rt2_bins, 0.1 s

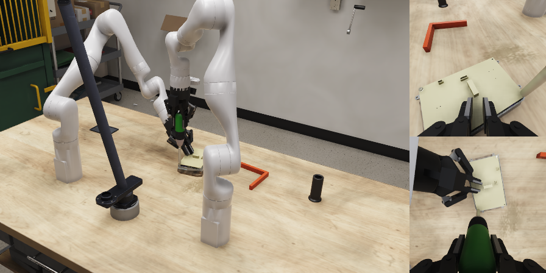R 333 -2 223, 1 1 -100, 0 -100 -1, 36. L 411 13 61, -19 -72 -67, -96 26 0, 14. Camera -912 -861 917, 77 46 -45, 52 -85 2

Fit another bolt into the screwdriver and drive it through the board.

0 128 128 127 128 128 128 178 128 128 127 128 128 128 213
